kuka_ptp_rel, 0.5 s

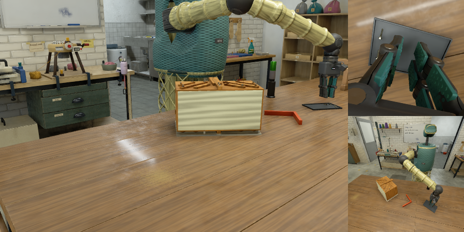R joints 100 5 63 80 101 67 98, 789 156 69, 5 -3 -100, -45 -89 1, 20. Torso joints 623. Base. Camera 1552 -1230 387, -79 54 -29, 56 83 -1

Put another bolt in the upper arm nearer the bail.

PTP_REL {A1 -3.54, A2 -2.64, A3 0.35, A4 -5.32, A5 1.37, A6 -0.16, A7 -3.67}
